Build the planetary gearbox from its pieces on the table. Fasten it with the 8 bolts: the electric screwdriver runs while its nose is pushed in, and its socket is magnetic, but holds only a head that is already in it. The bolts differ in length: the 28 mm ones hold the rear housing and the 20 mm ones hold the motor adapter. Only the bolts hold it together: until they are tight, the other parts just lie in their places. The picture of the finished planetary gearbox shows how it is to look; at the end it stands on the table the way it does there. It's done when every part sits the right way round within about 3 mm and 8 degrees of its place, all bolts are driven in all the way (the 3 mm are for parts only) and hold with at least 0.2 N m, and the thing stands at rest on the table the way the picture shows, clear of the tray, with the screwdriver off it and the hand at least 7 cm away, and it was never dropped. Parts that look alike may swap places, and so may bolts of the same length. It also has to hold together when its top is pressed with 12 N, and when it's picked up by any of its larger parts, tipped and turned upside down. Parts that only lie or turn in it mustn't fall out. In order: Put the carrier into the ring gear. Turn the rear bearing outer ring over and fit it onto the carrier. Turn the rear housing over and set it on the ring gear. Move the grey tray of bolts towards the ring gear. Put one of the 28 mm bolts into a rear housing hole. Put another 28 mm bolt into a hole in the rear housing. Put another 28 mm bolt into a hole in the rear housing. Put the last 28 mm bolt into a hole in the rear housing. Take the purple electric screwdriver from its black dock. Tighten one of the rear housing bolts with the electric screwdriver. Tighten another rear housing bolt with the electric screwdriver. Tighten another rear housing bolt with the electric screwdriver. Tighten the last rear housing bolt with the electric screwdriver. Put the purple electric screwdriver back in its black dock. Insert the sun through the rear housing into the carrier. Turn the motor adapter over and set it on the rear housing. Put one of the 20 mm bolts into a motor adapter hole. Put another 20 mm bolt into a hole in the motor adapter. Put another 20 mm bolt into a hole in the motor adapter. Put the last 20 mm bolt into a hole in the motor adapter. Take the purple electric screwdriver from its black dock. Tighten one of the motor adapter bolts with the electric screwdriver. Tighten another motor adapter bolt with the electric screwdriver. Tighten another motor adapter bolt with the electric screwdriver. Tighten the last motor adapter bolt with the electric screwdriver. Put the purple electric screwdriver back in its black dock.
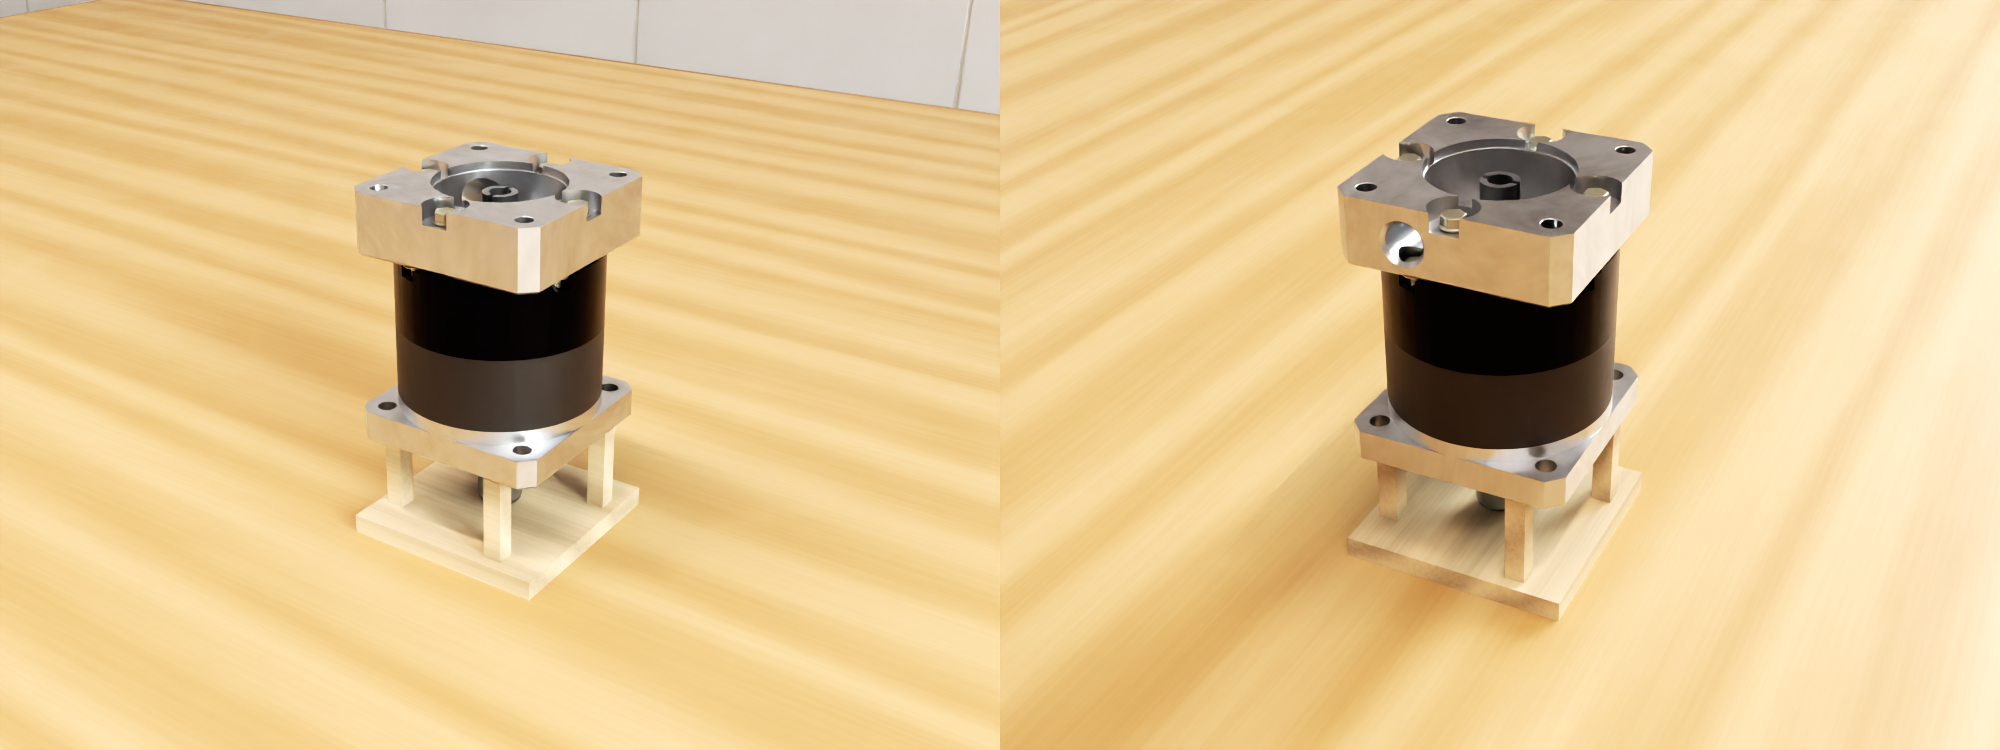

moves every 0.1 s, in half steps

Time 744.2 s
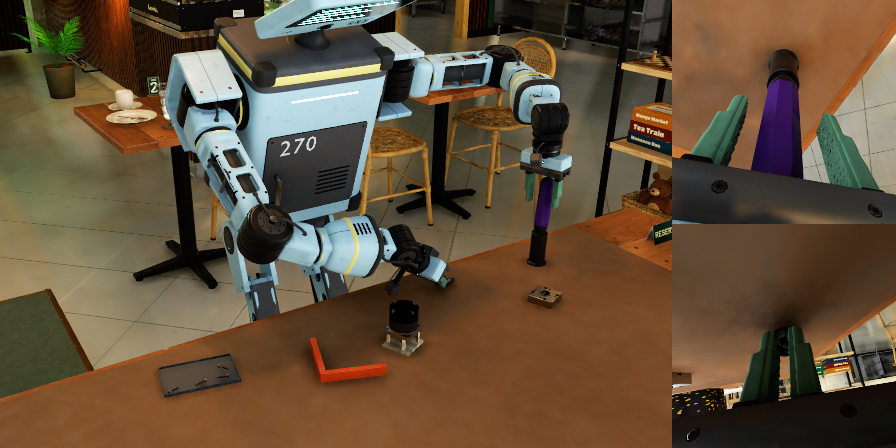C524 R560711646550569552429500570009e462654593 L624674678503600502428500570059e608605751

hold
hold
hold
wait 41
R500496500 L503494499
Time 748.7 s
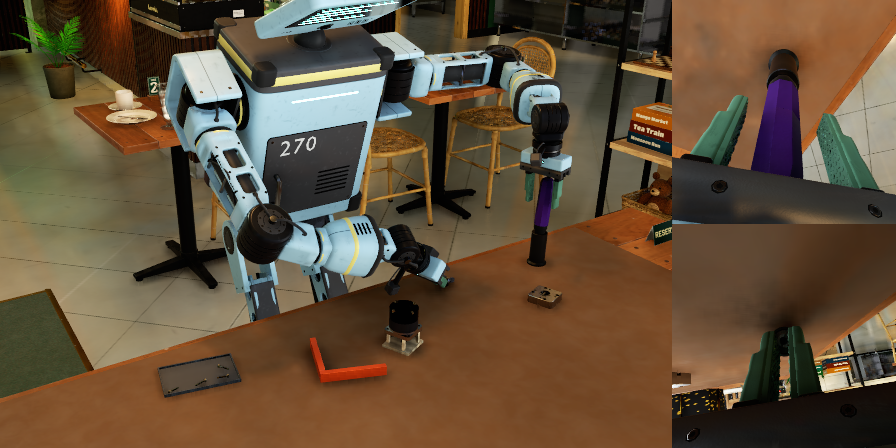C524 R560711646550569552429499570009e462654593 L624674678503600502428500570059e608605751

R500486500 L503484499
R501468498498498499500e502478485 L503470499
R499452495495498497500 L502458501
R497432486488496497500 L499446502
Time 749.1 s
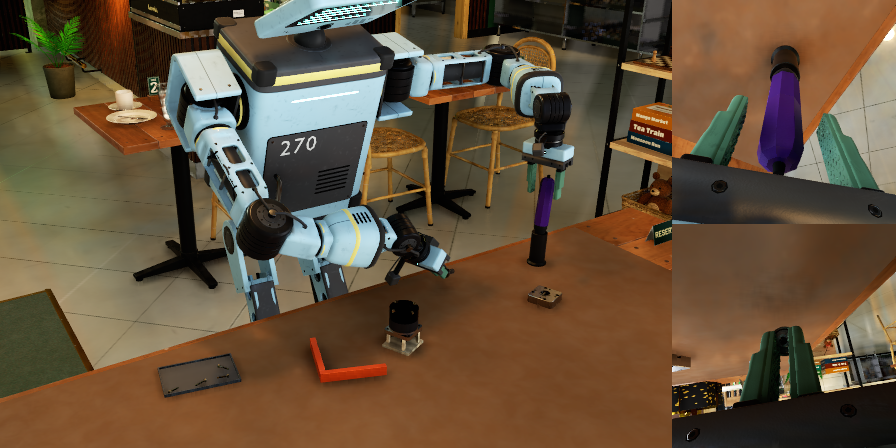C524 R560703646550570550428502569009e462650590 L625667678503600502428500570059e608604752

R495420478483492497500 L499438502
R491414469475488494500e503434460 L498436496
R482420463468486495500 L498440492502500501529
R478426456463484496500 L493456473501498503500
